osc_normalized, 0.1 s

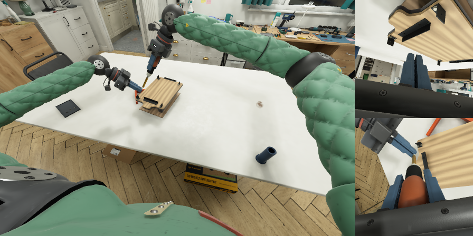R 673 281 297, -18 47 -86, 94 -19 -29, 34. L 644 362 170, 25 -68 -69, 94 34 1, 2. Camera 137 25 603, 63 15 -76, 24 -97 0

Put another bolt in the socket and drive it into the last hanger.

[-0.003, 0.001, -0.010, 0.000, 0.000, 0.000, 1.00, 0.001, 0.002, 0.002, 0.000, 0.000, 0.000, 1.00]
